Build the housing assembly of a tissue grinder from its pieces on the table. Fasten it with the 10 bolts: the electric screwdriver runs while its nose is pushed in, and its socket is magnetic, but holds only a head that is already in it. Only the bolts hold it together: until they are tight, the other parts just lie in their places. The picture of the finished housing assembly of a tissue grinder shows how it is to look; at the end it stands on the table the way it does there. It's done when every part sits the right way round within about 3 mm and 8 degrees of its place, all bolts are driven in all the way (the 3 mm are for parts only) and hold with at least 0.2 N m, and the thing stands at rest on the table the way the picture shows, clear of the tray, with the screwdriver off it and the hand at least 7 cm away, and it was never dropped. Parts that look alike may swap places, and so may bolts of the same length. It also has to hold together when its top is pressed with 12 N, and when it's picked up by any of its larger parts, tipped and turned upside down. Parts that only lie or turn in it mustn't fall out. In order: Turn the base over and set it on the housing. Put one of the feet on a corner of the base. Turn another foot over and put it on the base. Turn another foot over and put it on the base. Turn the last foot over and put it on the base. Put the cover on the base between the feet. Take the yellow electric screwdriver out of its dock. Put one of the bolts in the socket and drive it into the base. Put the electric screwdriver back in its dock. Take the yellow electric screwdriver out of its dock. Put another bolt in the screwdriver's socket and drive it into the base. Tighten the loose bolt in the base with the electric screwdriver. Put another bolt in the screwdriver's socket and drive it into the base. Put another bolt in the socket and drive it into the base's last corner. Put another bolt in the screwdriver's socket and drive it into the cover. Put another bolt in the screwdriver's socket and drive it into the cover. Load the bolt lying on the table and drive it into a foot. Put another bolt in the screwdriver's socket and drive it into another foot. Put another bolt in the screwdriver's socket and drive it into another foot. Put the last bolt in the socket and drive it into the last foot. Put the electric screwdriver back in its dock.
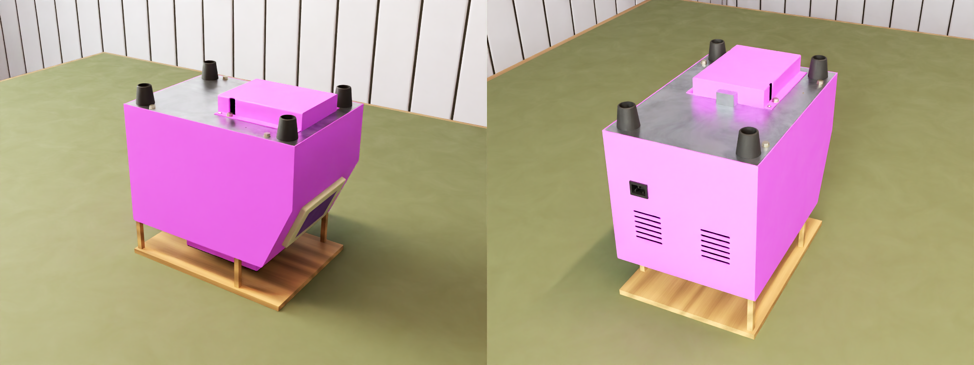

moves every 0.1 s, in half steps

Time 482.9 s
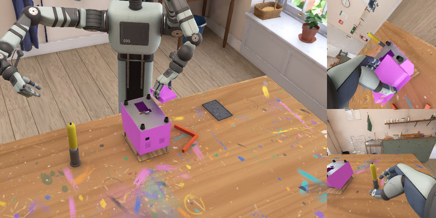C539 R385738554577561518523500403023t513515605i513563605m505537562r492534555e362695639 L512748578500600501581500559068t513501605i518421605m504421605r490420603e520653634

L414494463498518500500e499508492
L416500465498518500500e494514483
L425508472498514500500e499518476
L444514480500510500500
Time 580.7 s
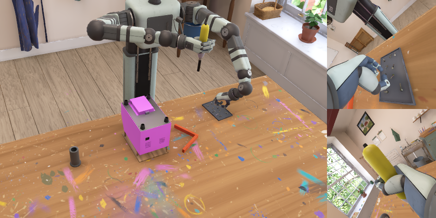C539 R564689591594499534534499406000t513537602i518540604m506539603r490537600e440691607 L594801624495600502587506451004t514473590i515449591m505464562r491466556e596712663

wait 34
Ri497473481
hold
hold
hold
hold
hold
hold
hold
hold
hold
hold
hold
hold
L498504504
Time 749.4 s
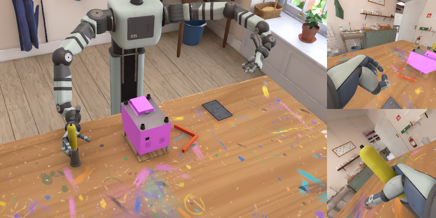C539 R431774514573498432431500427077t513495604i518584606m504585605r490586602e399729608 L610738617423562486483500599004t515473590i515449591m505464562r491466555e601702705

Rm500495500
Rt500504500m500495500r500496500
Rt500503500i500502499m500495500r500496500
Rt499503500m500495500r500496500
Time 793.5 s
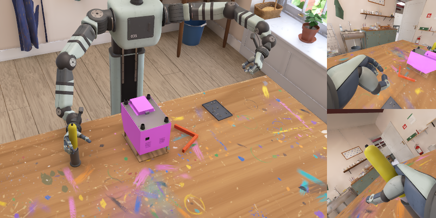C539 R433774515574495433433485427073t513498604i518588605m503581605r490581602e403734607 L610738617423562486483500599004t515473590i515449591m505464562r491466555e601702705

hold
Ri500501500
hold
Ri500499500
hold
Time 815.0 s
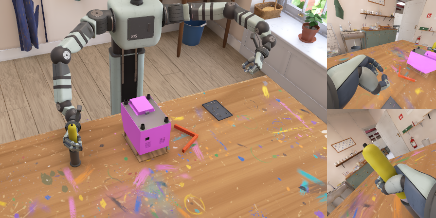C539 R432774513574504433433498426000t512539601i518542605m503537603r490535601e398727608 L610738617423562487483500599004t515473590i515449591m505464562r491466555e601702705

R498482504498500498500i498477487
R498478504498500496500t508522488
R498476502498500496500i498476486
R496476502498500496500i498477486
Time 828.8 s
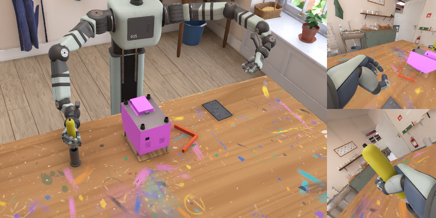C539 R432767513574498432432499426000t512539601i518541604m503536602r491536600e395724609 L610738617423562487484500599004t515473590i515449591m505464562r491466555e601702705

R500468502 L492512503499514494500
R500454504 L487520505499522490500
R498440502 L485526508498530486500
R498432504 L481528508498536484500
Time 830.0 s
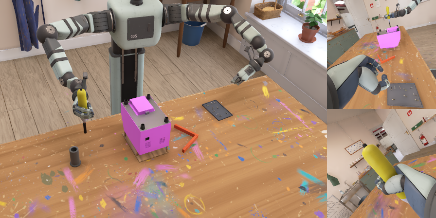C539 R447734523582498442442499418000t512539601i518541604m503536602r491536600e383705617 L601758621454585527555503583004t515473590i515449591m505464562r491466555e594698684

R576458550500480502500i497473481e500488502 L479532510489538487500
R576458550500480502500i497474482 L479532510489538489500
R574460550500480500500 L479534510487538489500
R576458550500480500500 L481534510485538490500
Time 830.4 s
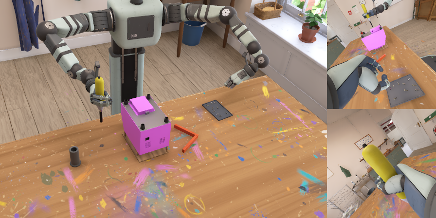C539 R463726534589497455455499411000t512539601i518540603m503536602r491536600e383702617 L597766623471591530577503564004t515473590i515449591m505464562r491466555e592698679

R578458552500480502500r500499499 L481532512485538492500
R580458552500480500500 L479532512485538492500
R578458552500478500500 L479532512483538492500
R576460552500478502500 L481532512483538494500
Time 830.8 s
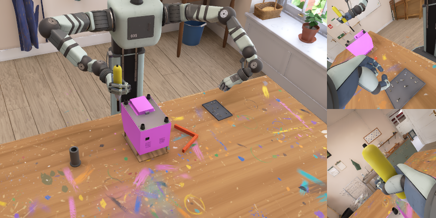C539 R481718545595497469469499405000t512539601i518540603m503536602r491535599e387696615 L594773624485595526592504539004t515473590i515449591m505464562r491466555e590696676

R576460554500480502500 L481532512483538496500
R578462554500480500500 L481532512482538498500
R578466552500480500500 L481534514482538498500
R578468552500480502500 L483534514484538500500
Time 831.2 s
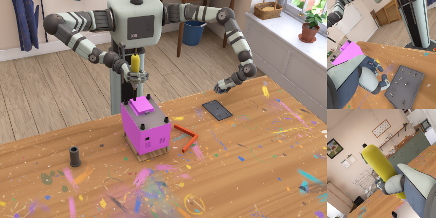C539 R498710557599497484484499401000t512539601i518540603m503536602r491535599e394690613 L590781626493599516599505510004t515473590i515449591m505464562r491466555e588696673

R578468550500480502500 L483532512484538502500
R580468550498480500500r500499500 L483532512482536502500
R580470552498480500500 L483534512484532502500
R578470554500480502500 L487534509488528501500
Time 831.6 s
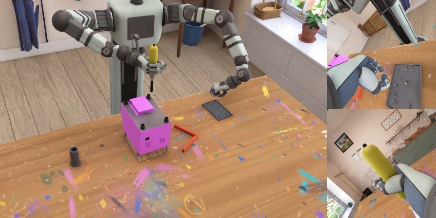C539 R516704568600497499499498400000t512539601i518540603m503536602r491535599e405684610 L587789628495600505598506483004t515473590i515449591m505464562r491466555e586698669

R580468554500478502500r500498499 L489538507490520501500
R580468552500478500500 L494540505494512501500
R580470552500480500500r501498499 L496538504
R580472552500480500500 L498534502
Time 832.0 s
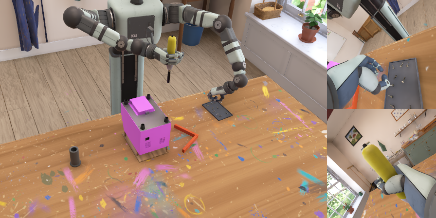C539 R534698579599497515515499401000t512539601i518539603m503536602r491534598e418678609 L586797628495600502596506472004t515473590i515449591m505464562r491466555e584704666

R578470552500480500500 L498524502
R578470554500480502500r500500499 L498516502
R572472549498482502500
R561474542498484500500r500501500e555504502 L496500502
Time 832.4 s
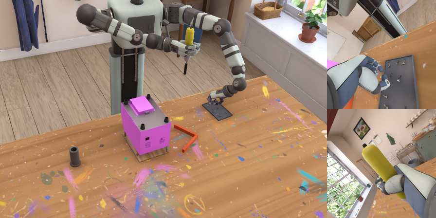C539 R551692591596498529529499404000t512539601i518539603m503536602r491533597e431675610 L586802628495600501596506472004t515473590i515449591m505464562r491466555e584707665

R544480532500488500500
R526486521500492500500
R511490513r499504502
hold
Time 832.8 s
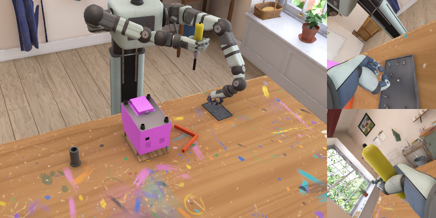C539 R559690596593497535535499407000t512540601i518539603m503536602r491535598e437676611 L586802628495600501596505472004t515473590i515449591m505464562r491466555e584707665

Rr499503502
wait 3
Rr500499500
hold
hold
Rr500499500
Rr500498499
hold
Rr501498499
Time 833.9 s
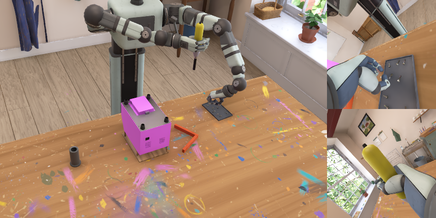C539 R559690596594497535535499406000t512540601i518539603m503536602r490536599e437676611 L586802628495600501596505472004t515473590i515449591m505464562r491466555e584707665

Rr501499500
hold
hold
hold
hold
Rr500499499
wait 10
Rr500499499
hold
hold
Rt510521488
Ri497474482
hold
hold
Rt510521489
hold
hold
hold
hold
hold
Rt510522488
hold
hold
hold
hold
hold
Ri497475483
hold
L498500502
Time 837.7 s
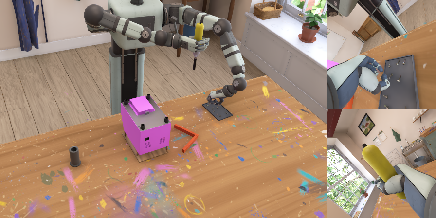C539 R559690596594497535535499406000t512540601i518539604m503536602r491534598e437676611 L586802628495600501596505472004t515473590i515449591m505464562r491466555e584707665

L498508502
L496516500500498500500
L496526500
L496530502498496500500
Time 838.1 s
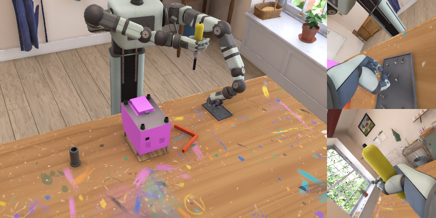C539 R559690596594497535535499406000t512540601i518540604m503536602r491534598e437676611 L586805628495600502596506473004t515473590i515449591m505464562r491466555e584711665

L496526502
L498516502
L496508500
hold
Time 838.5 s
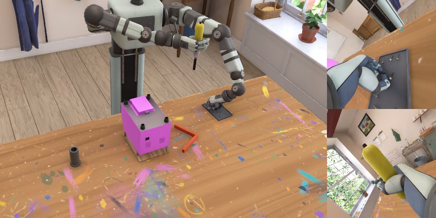C539 R559690596594497535535499406000t512540601i518540604m503536602r491534598e437676611 L586810628494600501596506474003t515472590i515449591m505464562r491466555e585715665

hold
hold
Lt499500501i499500500
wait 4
Lt500499501i500502500
L496502502t500499500
L496504502t501496499i501504499m500499498r500500498
Lt501494498i501505498m500500497
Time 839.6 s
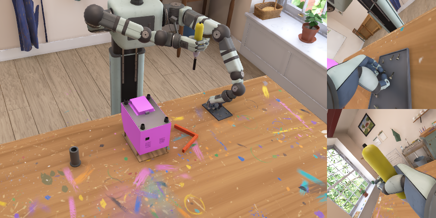C539 R559690596594497535535498406000t512540601i518540604m503536602r491534598e438676611 L585810628494600500596505474000t515470589i515451591m505464561r491466555e585715665

Lr500500498
Li500503499m500500497r500500498
Rt511522488 Lt500498500r500500498
Lm500500497r500500498
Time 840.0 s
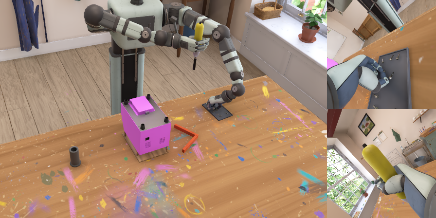C539 R559690596594497535535499406000t512540601i518540604m503536602r491534598e438676611 L585810628494600501596506474000t515466588i516454590m506463558r491466552e584715665

Lt500497499i501503499r500500498
Lm500500497r500500498
Lr500499498
Ri497475484 Lr500499498
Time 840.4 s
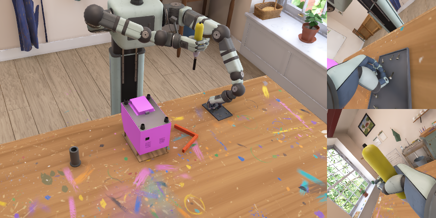C539 R559690596594497535535499406000t512540601i518540604m503536602r491534598e438676611 L585810628494600501596506474000t515466588i517454590m506463554r491466550e584715665

Li500504499m500499498r500499498
Ri497475484 Lr500499498
Lt500497499
Lr500499499
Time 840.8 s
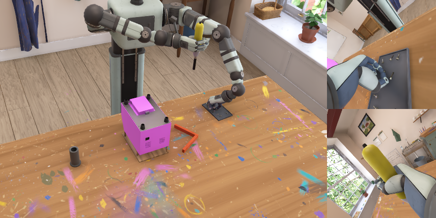C539 R559690596594497535535498406000t512540601i518541604m503536602r491534598e438676611 L585810628494600501596506474000t515466588i516455590m506463553r491464547e584715665

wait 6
L498500502
hold
hold
hold
L498498502
hold
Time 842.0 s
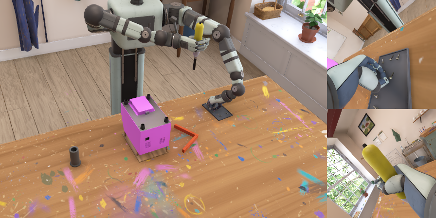C539 R559690596594497535535499406000t512540601i518541604m503536602r491534598e438676611 L585810628494600501596506474000t515466589i516455590m506463553r491464547e585715665

Lt501496499
hold
hold
L496498502
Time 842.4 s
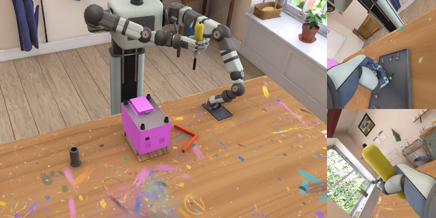C539 R559690596594497535535499406000t512540601i518541604m503536602r491534598e438676611 L585810628494600501596506474000t515466589i516455590m506463553r491464547e585715665

L496496502
Li501504498
L498494502t500496498
L498492502t500498499i501503499
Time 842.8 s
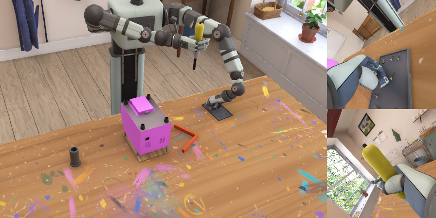C539 R559690596594497535535499406000t512540601i518541604m503536602r491534598e438676611 L585810628494600501596506474000t515466589i516455591m506463553r491464547e585715665

L496488502i500503499m500500502r500501501
L496482502t500497499
Rt510521488 L496476500t500496498i500504498m500500501
L496472502t501495498i501505497
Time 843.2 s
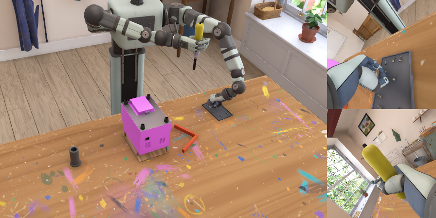C539 R559690596594497535535499406000t512540601i518541604m503536602r491534598e437676611 L585806628494600500596506474000t515466589i516455591m506463554r491465548e585711665

L498472502m500500499r500499500
L498482502r500499499
hold
hold
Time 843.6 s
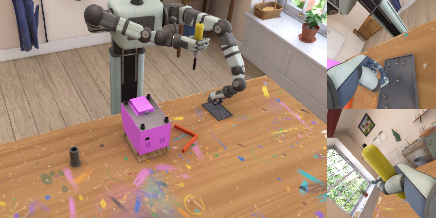C539 R559690596594497535535499406000t512540601i518541604m503536602r491534598e437676611 L585803628494600501596506474000t515465590i516455591m506463553r491464547e585708665

hold
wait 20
L498488502
L496476502
L496460502502500500500
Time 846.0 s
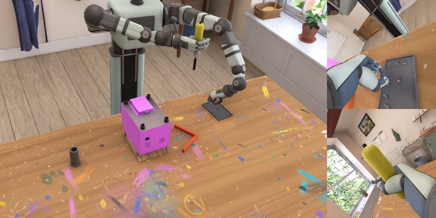C539 R559690596594497535535499406000t512540601i518541604m503536602r491534598e437676611 L585801628494600501596506474000t515465590i516455591m506463553r491464547e585706666

R496496502 L496448502504498500500
L498446504508494499500
L499454506512488499500
L499466506516480498500
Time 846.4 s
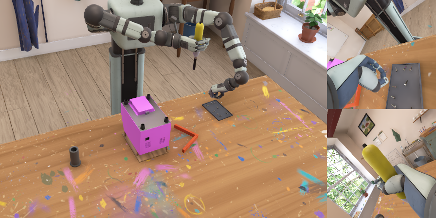C539 R559690596594497535535498406000t512540601i518541604m503536602r491534598e438676611 L586791629495600506598506479000t515465590i516455591m506463553r491464547e585699668

L499476506520474498500
L499480506520472498500
Rt509521489 L501482506520472498500
L499482506520472498500
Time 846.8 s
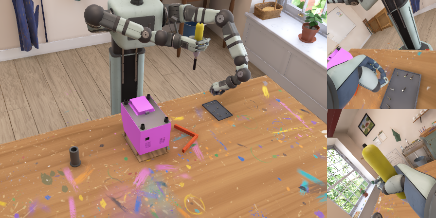C539 R559690596594497535535499406000t512540601i518541604m503536602r491534598e438676611 L586786630493598519600507500000t515465590i516455591m506463553r491464547e586698670

L498482504520472498500
L498482502520472502500
L498484500521474504500
L496484500521474504500
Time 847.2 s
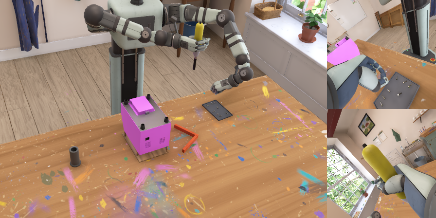C539 R559690596594497535535499406000t512540601i518541604m503536602r491534598e438676611 L586783631488594531598506520000t515465590i516455591m506463553r491464547e588699672

L496482498519472506500
L496482498519472506500
L496484498521472506500
L496484496519472506500
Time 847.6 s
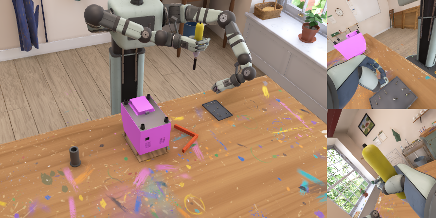C539 R559690596594497535535499406000t512540601i518541604m503536602r491534598e438676611 L585779630475587542590505543000t515465590i516455591m506463553r491464547e590701674

L496484496517472508500
L495484494517472510500
L493486493517474510500
L493484493515474512500
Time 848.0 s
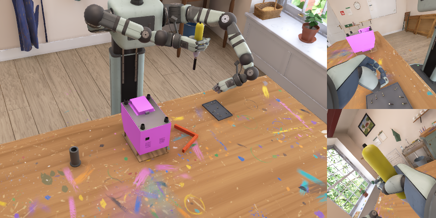C539 R559690596594497535535499406000t512540601i518541604m503536602r491534598e438676611 L584776629460579547579504561000t515465590i516455591m506463553r491464547e592704677

L493484491515474512500
L493484491513472513500e505522506
L493484493513472513500
L493484493513476513500
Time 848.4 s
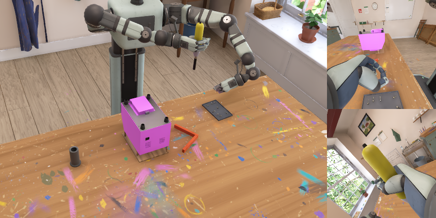C539 R559690596594497535535498406000t512540601i518541604m503536602r491534598e438676611 L583773627443569545565504576000t515465590i516455591m506463553r491464547e594708680

L493486493511478511500
L491488493509480511500
L491490493507484509500
L493492493505486508500
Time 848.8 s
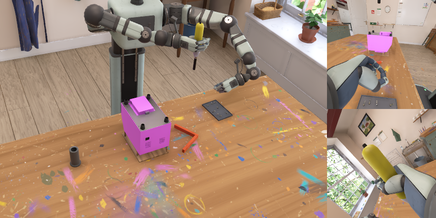C539 R559690596594497535535499406000t512540601i518541604m503536602r491534598e438676611 L582770624432561541553503585000t515465590i516455591m506463553r491464547e596711683

L491492493503488508500
L491492493503488508500
L493492495503488508500
L493492495503488510500
